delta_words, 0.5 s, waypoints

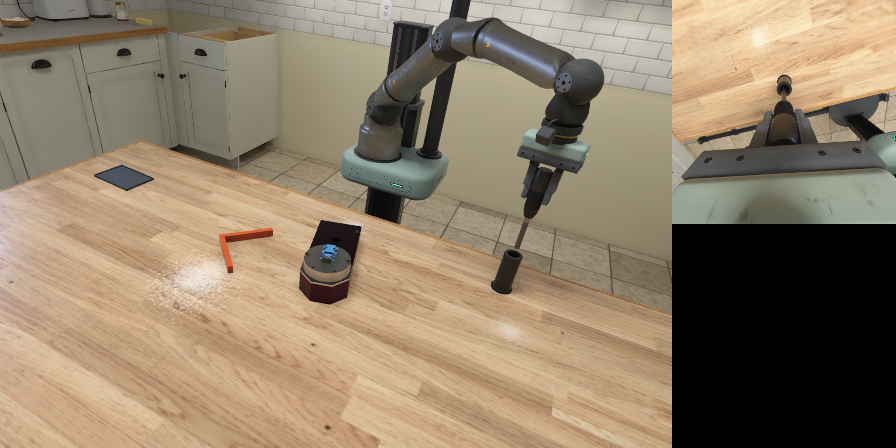R 437 373 757, 0 100 -1, -79 1 61, 30. Base. Camera 617, 4 53 85, 100 -8 0

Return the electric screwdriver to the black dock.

R right 1 down 48 tipaway 0 close 29 B500500500
